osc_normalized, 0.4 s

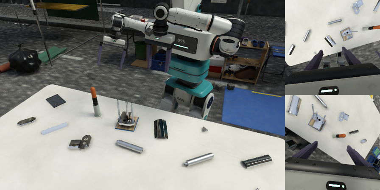R 448 -320 339, 37 0 -93, 71 -64 28, 128. L 450 55 444, 1 -3 -100, 18 -98 3, 83. Base. Camera 1147 567 887, -61 -54 -58, -65 76 -2

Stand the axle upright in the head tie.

[0.000, 0.000, 0.000, 0.000, 0.000, 0.000, -1.00, 0.051, 0.493, -0.270, -0.056, 0.017, 0.407, 0.25, 0.000, 0.000, 0.000]
